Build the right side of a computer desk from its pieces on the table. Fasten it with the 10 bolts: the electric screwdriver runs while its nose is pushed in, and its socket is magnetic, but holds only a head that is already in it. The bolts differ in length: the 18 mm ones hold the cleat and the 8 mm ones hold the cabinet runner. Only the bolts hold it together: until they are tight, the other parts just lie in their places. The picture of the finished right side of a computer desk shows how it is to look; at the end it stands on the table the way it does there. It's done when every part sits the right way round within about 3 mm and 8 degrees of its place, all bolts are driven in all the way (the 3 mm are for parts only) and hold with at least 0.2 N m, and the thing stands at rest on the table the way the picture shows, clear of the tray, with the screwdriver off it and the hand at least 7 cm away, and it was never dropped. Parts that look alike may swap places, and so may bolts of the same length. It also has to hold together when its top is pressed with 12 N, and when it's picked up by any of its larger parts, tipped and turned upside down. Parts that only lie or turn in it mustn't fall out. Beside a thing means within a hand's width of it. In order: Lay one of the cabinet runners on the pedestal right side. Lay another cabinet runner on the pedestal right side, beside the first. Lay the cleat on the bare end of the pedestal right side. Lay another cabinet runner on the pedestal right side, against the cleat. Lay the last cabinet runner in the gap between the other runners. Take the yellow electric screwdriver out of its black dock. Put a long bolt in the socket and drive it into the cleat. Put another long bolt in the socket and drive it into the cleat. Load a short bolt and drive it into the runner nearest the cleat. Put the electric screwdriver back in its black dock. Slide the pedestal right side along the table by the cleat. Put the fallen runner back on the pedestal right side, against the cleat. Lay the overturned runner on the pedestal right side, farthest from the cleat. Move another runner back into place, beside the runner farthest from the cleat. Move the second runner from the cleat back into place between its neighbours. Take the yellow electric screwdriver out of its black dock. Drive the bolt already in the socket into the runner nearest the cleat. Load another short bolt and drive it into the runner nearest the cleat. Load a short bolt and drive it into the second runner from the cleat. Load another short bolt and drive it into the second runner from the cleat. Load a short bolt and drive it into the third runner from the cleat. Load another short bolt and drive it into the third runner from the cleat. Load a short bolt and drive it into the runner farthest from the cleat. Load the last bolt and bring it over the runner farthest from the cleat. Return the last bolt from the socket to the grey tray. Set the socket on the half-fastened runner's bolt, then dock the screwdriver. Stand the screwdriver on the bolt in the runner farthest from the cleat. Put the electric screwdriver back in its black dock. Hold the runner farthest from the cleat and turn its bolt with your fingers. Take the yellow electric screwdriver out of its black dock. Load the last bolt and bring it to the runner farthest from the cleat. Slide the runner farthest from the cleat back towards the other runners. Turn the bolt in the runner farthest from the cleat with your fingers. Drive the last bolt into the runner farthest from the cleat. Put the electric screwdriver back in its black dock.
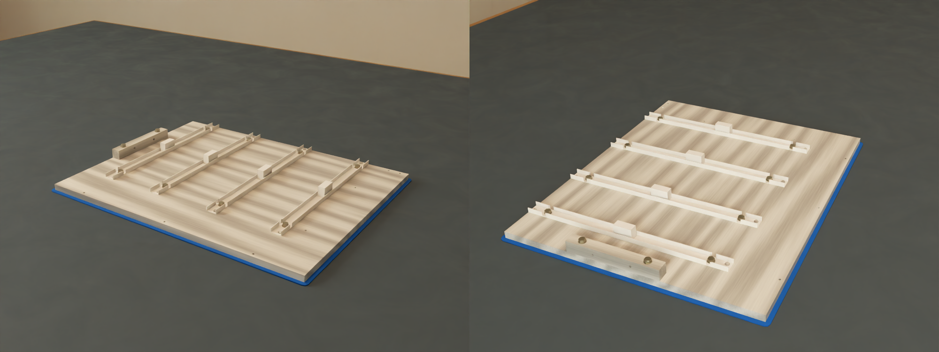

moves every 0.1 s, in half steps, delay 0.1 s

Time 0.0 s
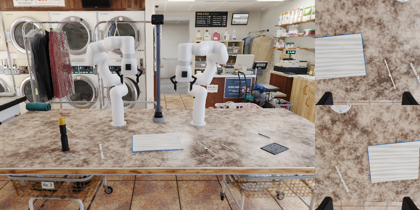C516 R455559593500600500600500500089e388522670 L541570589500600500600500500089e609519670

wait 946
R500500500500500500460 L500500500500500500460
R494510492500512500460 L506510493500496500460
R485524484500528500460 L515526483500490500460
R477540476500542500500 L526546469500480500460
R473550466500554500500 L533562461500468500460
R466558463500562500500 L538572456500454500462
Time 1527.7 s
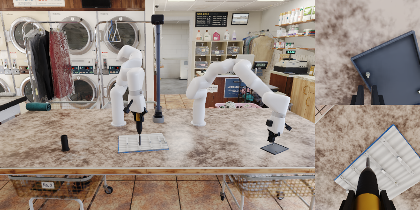C516 R472606549508599509418501558036e453525648 L682647564486599499508500400011e614536621

hold
hold
hold
hold
hold
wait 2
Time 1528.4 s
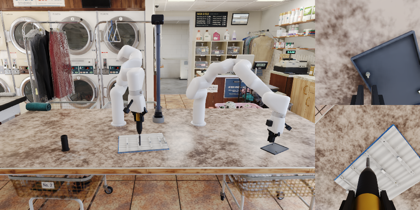C516 R472606549508599509418501558036e453525648 L682647564486599499508500400011e614536621

hold
hold
hold
hold
hold
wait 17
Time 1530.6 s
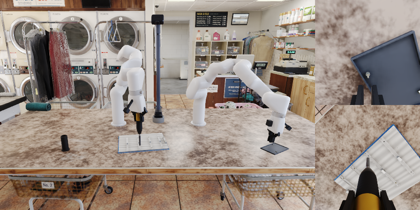C516 R472606549508599509418501558036e453525648 L682647564486599499508500400011e614536621

hold
hold
hold
hold
hold
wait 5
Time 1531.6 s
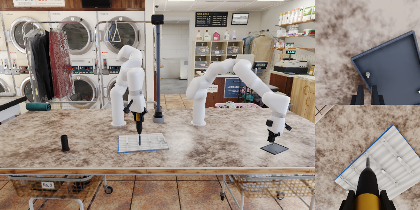C516 R472606549508599509418501558036e453525648 L682647564486599499508500400011e614536621

hold
hold
hold
hold
hold
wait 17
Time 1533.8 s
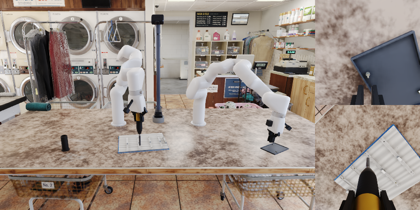C516 R472606549508599509418501558036e453525648 L682647564486599499508500400011e614536621

hold
hold
hold
hold
hold
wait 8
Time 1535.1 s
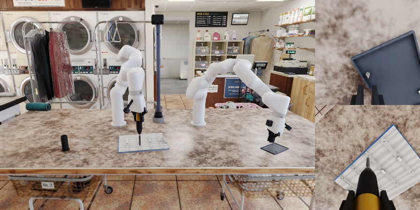C516 R472606549508599509418501558036e453525648 L682647564486599499508500400011e614536621

hold
hold
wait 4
R498500500
R498504500
R498508500
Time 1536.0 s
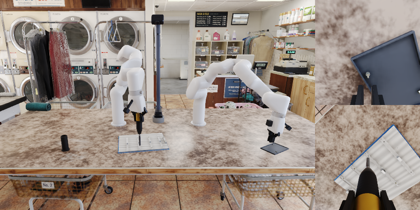C516 R472606549508599509418501558036e453525648 L682647564486599499508500400011e614536621

R499508498
R499508498
R500508500
R502508500
R500504500
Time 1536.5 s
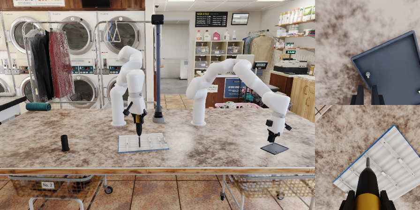C516 R472609549508599509418501558036e454525647 L682647564486599499508500400011e614536621

R500504500
R500504500
hold
hold
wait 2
R500498500
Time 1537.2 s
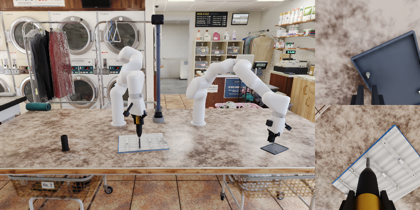C516 R472610549508599509418501558036e454526647 L682647564486599499508500400011e614536621

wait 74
R500500500
R500502500
R500502498
hold
hold
R502498500
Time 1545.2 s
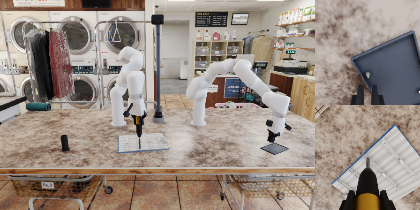C516 R472611549508599509418501558036e454526647 L682647564486599499508500400011e614536621

R501498502
R500498502
hold
R498498500
R498498500
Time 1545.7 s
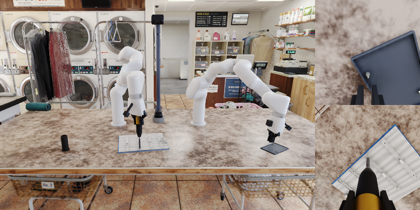C516 R472611549508599509418501558036e454526647 L682647564486599499508500400011e614536621

hold
R500500498
hold
hold
hold
hold
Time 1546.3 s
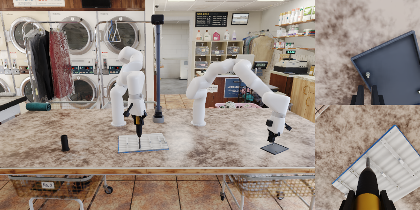C516 R472611549508599509418501558036e454526647 L682647564486599499508500400011e614536621

hold
hold
hold
hold
hold
hold
hold
hold
hold
hold
hold
hold
hold
hold
hold
hold
hold
hold
hold
hold
hold
hold
hold
hold
hold
hold
hold
hold
hold
hold
hold
hold
hold
hold
R500500500
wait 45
R500502500
R500504500
hold
R500506502
R500508502
hold
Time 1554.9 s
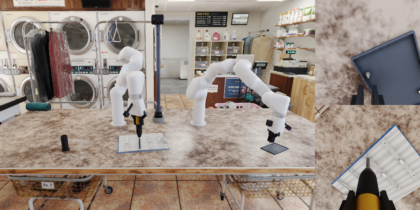C516 R472611549508599509418501558036e454526647 L682646564486599499508500400011e614536621

R500506500
R502508500
hold
hold
R500508502
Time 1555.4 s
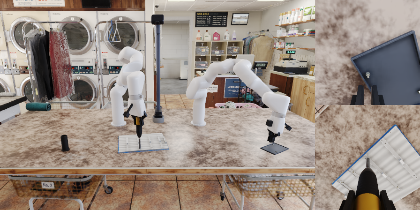C516 R472612549508599509418501558036e454526647 L682646564486599499508500400011e614536621

hold
hold
hold
R500508500
hold
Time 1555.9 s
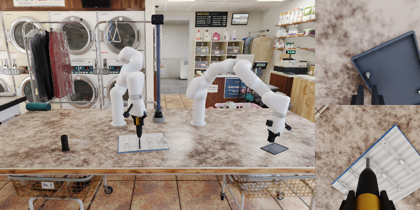C516 R472612549508599509418501558036e454526647 L682646564486599499508500400011e614536621

hold
hold
R501508502
hold
R500508502
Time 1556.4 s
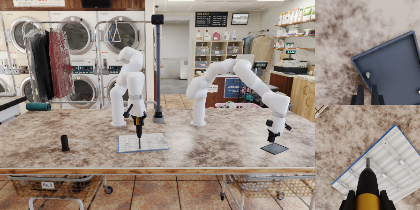C516 R472612549508599509418501558036e455526647 L682646564486599499508500400011e614536621

R500508500
hold
hold
R501508502
hold
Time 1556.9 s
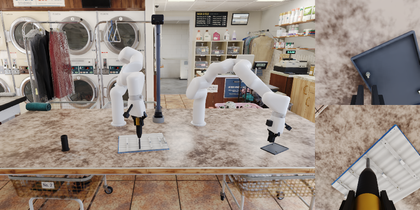C516 R472612549508599509418501558036e455526647 L682646564486599499508500400011e614536621

hold
R500508500
hold
hold
hold
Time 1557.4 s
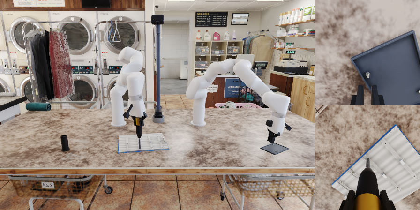C516 R472612549508599509418501557036e455526646 L682646564486599499508500400011e614536621

hold
hold
hold
hold
hold
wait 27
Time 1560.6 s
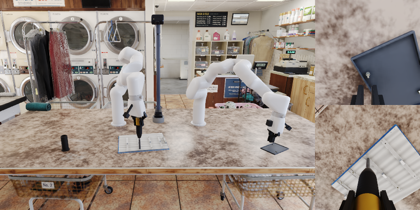C516 R472613549508599509419501558036e455526646 L682646564486599499508500400011e614536621

hold
hold
hold
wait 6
R501498502
R501486502
